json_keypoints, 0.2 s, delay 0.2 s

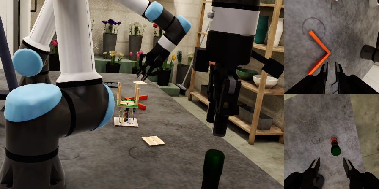R 370 -670 257, 0 1 -100, -31 -95 -1, 59. L 511 221 137, -52 15 -84, -82 19 54, 18. Camera 67 -1169 439, 30 92 -26, 95 -28 10
{"right": {"points": [370.1, -671.7, 376.7, 382.6, -633.0, 257.2, 358.0, -707.6, 256.3]}, "left": {"points": [572.7, 202.8, 238.6, 495.1, 224.5, 147.7, 526.4, 217.4, 127.2]}}

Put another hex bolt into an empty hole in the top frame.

{"right": {"points": [369.5, -680.9, 354.3, 383.2, -644.0, 234.3, 356.1, -717.7, 234.2]}, "left": {"points": [542.1, 286.1, 243.0, 481.2, 298.3, 138.1, 520.6, 310.3, 125.5]}}
